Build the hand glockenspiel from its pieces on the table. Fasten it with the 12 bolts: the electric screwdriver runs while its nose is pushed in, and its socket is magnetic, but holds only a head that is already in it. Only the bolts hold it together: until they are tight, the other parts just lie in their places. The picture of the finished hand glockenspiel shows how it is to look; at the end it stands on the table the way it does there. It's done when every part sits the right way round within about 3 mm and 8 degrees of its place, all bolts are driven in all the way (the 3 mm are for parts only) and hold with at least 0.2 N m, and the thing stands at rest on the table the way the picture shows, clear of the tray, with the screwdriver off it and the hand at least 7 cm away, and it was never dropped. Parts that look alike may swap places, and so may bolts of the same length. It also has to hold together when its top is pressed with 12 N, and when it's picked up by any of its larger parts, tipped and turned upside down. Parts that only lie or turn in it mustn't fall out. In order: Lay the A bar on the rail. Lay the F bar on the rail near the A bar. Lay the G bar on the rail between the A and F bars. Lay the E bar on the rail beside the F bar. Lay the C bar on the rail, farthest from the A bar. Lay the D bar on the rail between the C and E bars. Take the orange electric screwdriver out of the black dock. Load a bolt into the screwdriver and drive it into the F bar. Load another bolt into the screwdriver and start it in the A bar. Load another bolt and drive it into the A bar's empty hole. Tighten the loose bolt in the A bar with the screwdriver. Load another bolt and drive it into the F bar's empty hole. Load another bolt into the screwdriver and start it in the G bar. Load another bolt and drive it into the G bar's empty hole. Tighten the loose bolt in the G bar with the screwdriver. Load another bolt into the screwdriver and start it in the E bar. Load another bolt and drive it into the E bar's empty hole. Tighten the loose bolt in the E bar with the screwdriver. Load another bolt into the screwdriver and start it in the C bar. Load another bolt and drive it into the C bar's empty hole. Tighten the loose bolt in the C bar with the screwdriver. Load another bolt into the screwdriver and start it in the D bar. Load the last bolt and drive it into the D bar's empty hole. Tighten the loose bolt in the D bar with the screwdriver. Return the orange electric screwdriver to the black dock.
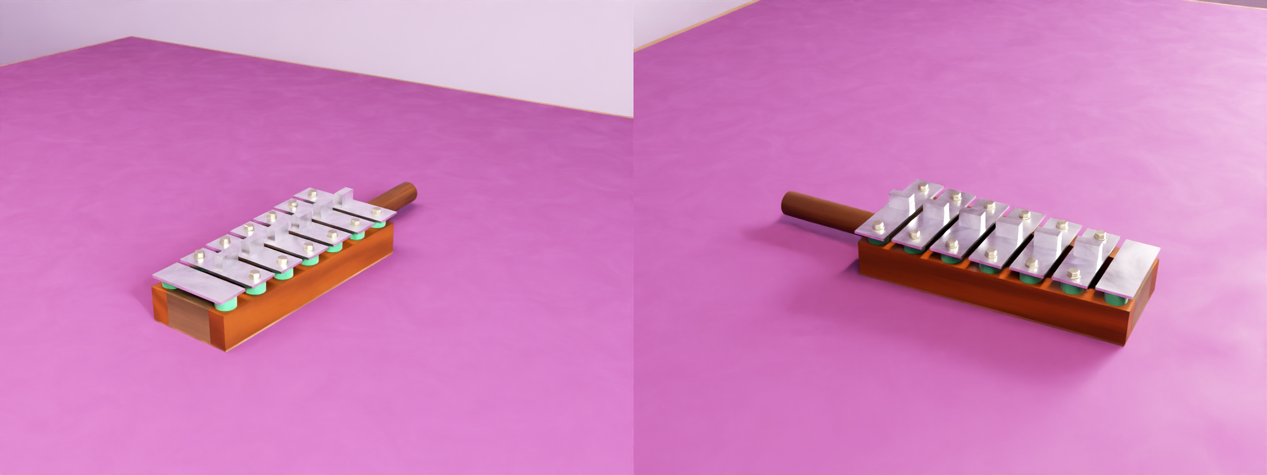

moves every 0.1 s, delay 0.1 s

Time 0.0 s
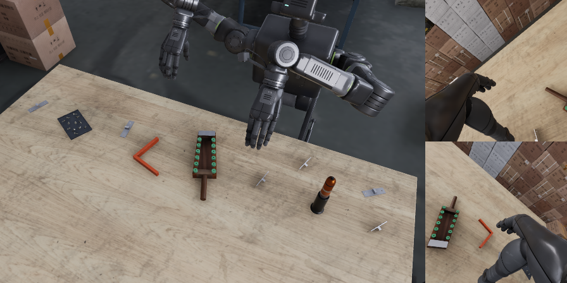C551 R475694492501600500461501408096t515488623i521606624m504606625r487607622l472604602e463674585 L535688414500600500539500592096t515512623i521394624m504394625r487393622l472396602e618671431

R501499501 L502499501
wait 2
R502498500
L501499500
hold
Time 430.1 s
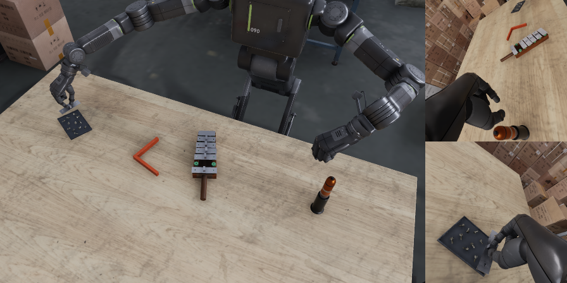C551 R354753504501600500430501428000t515537624i516556625m506544566r490542559l479541553e430689569 L589714410500600500599500512006t515469624i515437626m507457574r490459566l478461559e662686465

hold
Ri501494498
hold
Ri500494498
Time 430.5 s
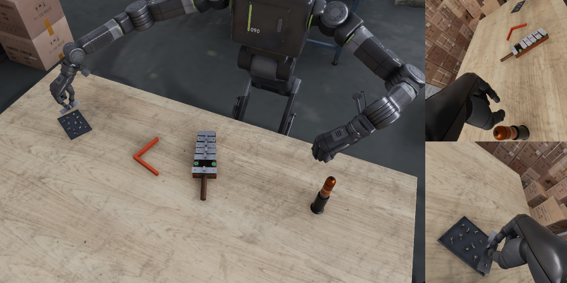C551 R354753504501600500430501428000t515537624i517556626m506544566r490542559l479541553e430689569 L589714410500600500599500512006t515469624i515437626m507457574r490459566l478461559e662686465

hold
hold
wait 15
R505498499500498500500
R510498497500496500500t501505499
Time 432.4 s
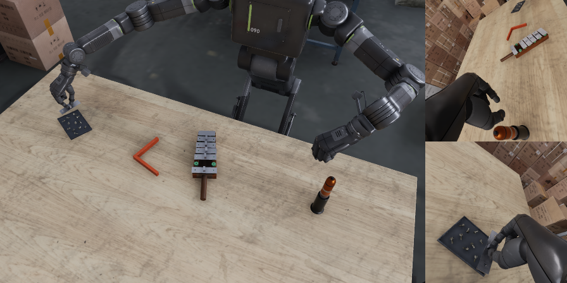C551 R354753504501600500430501428000t515537624i516556626m506544566r490542559l479541553e430689569 L589714410500600500599500512006t515469624i515437626m507457574r490459566l478461559e662686465

R518499493500492500500
R525499489500488500500
R534498484500483499500
R541498480500481499500
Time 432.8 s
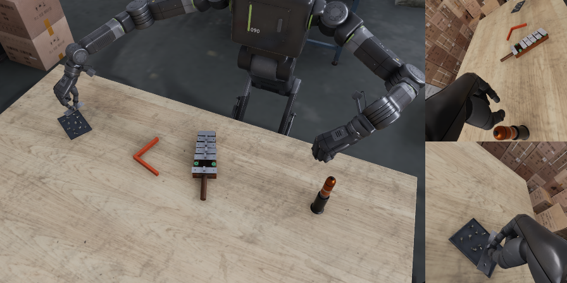C551 R362753501501600500440501420000t515537624i516556626m506544566r490542559l479541553e430688573 L589714410500600500599500512006t515469624i515437626m507457574r490459566l478461559e662686465

R545498480500480499500
R546499481500480499500
R546499482500480499500
R547499481500479499500
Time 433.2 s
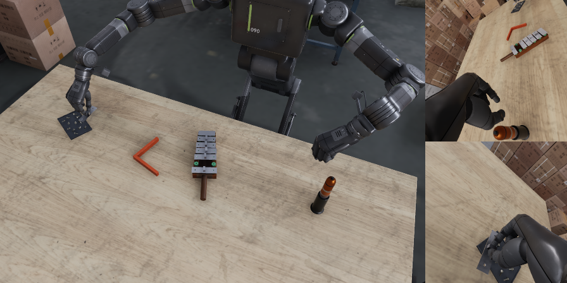C551 R379753493502600501465501406000t515537624i516556626m506544566r490542559l479541553e431689577 L589714410500600500599500512006t515469624i515437626m507457574r490459566l478461559e662686465

R546498480500479499500
R545498480500480499500e500501495
R545499480500480499500
R544499479500480499500
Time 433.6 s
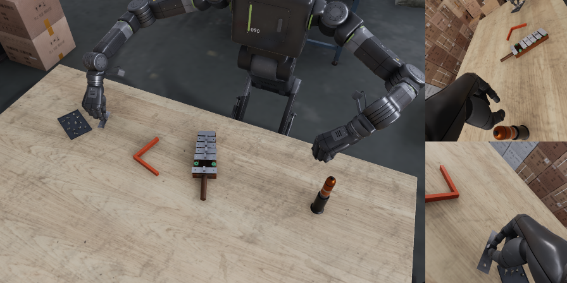C551 R398753485502600502493502400000t515537624i516556626m506544566r490542559l479541553e431689576 L589714410500600500599500512006t515469624i515437626m507457574r490459566l478461559e662686465

R546499479500479499500t500505498
R546498481499480499500
R548497481499480499500
R546496482500480499500
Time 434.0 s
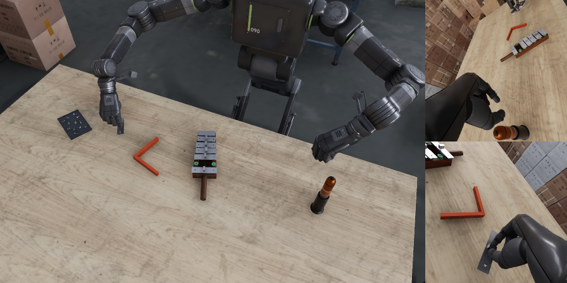C551 R417753476502600502522502402000t515537624i516555626m506544566r490542559l479541553e432693570 L589714409500600500599500512006t515469624i515437626m507457574r490459566l478461559e662686465

R546498482500479499500
R544500482500479499500
R544501480500480499500t501505499e506507473
R544500479500480499500
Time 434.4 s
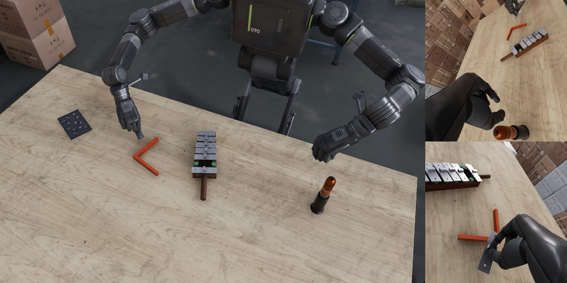C551 R435753468502600503549501413000t515537624i516555626m506544566r490542559l479541553e434697561 L589714409500600500599500512006t515469624i515437626m507457574r490459566l478461559e662686465

R544500479500480499500
R544499480500480499500
R543498480500480500500
R542498481500480500500
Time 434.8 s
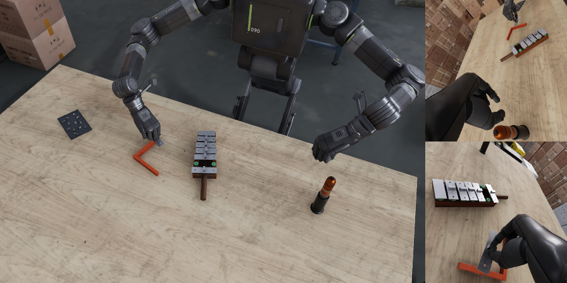C551 R453753460503600504572501430000t515536624i516555626m506544566r490542559l479541553e438700548 L589715409500600500599500512006t515469624i515437626m507457574r490459566l478461559e662686465

R544500482500480499500
R544500482500480499500
R544501480500480500500
R543501478500480500500e525498458
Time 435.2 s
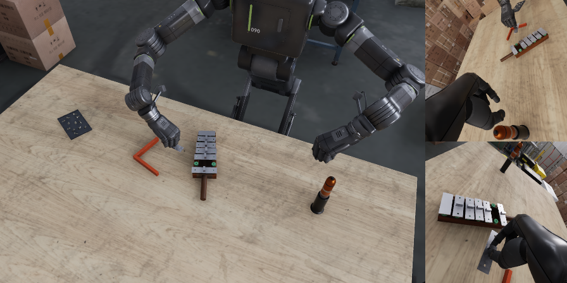C551 R471753452502600505589500454000t515536624i516555626m506544566r490542559l479541553e446702533 L589714409500600500599500512006t515469624i515437626m507457574r490459566l478461559e662686465

R544500479500480499500
R544500482500480499500
R538504485500482500500
R532509487500484500500
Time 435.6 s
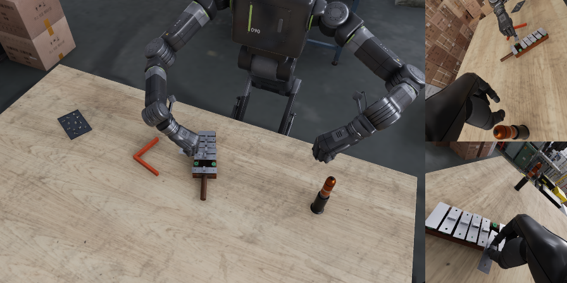C551 R488754443501600505598500480000t515536624i516555626m506544566r490542559l479541553e458701517 L590715409500600500599500512006t515469624i515437626m507457574r490459566l478461559e662686465

R523513491500488500500
R515513494499492500500
R507511498499496500500
R502507500
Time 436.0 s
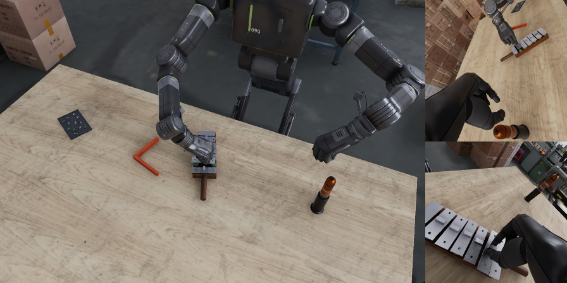C551 R497760439500600505600500496000t515536624i516555626m506544566r490542559l479541553e467701510 L590715409500600500599500512006t515469624i515437626m507457574r490459566l478461559e662686465

R500503501
hold
hold
hold
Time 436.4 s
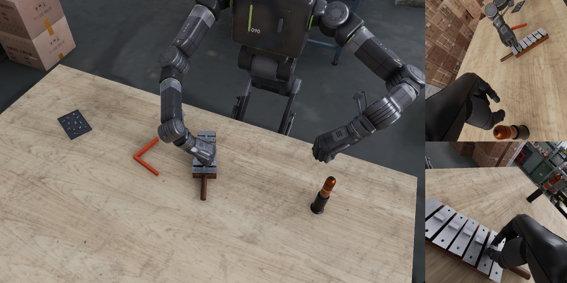C551 R497761439500600505600500496000t515536624i516555626m506544566r490542559l479541553e468702509 L590714409500600500599500512006t515469624i515437626m507457574r490459566l478461559e662686465

hold
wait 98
R500500501501500501500
R500501501
R501501501501500501500
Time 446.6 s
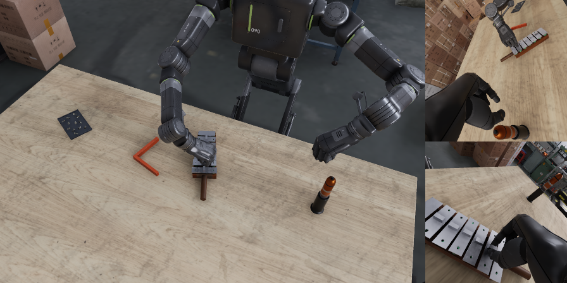C551 R497761439499600506600501496000t515536624i516555626m506544566r490542559l479541553e468701509 L590714409500600500599500512006t515469624i515437626m507457574r490459566l478461559e662686465

R500500502500500501500
R500499502
hold
hold
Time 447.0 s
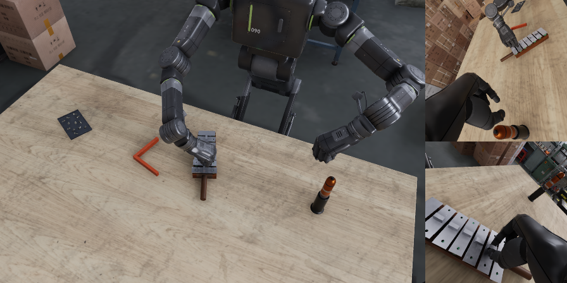C551 R497762439499600506600502496000t515536624i516555626m506544566r490542559l479541553e468702509 L590714409500600500599500512006t515469624i515437626m507457574r490459566l478461559e662686465

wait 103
Rt501506498
hold
hold
hold
hold
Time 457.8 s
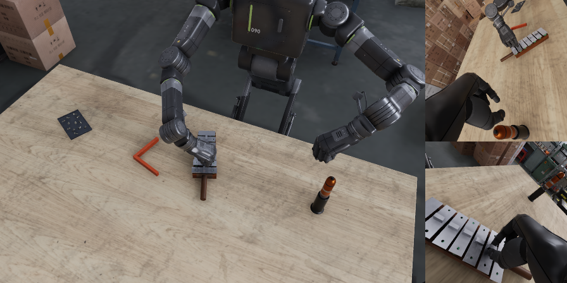C551 R497762439499600506600502496000t515537624i516555626m506544566r490542559l479541553e468702509 L590714409500600500599500512006t515469624i515437626m507457574r490459566l478461559e662686465

hold
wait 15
Rt500505499
hold
hold
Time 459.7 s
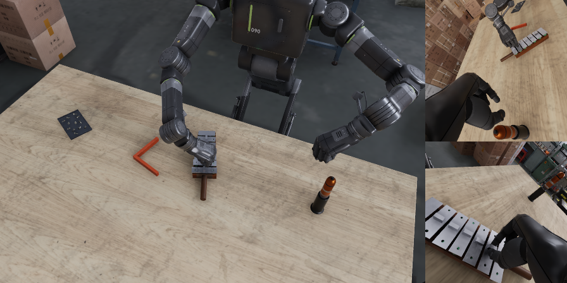C551 R497762439499600506600502496000t515537624i516555626m506544566r490542559l479541553e468702509 L590714409500600500599500512006t515469624i515437626m507457574r490459566l478461559e662686465

Rt501505498
hold
hold
hold
